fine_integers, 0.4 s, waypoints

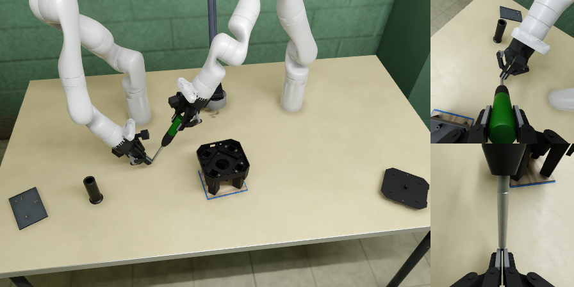R 358 -294 65, 0 55 -83, 100 0 0, 2. L 360 -160 243, -1 -52 -86, -88 -40 25, 31. Camera 1292 -143 1121, -68 7 -73, 12 99 -1
35843,-29407,6542,-18879,-18898,-5699,162,36044,-16039,24287,22694,-13591,3648,3060

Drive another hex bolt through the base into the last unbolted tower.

35846,-29426,6533,-18869,-18880,-5707,561,36038,-16047,24374,22707,-13571,3701,2086
